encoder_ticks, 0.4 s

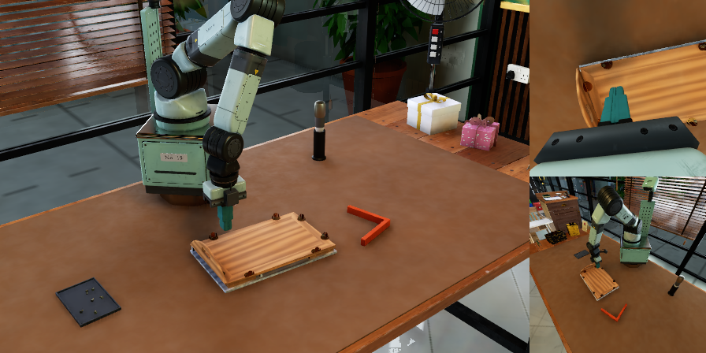R joints 28 49 -35 131 -108 -27 108, 176 -318 86, -3 4 -100, 79 62 0, 0. Camera 485 -1601 875, -14 88 -45, 99 15 -2
2372,2604,1655,3539,818,1746,3272,0

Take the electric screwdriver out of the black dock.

2191,2604,1594,3457,687,1664,3462,40
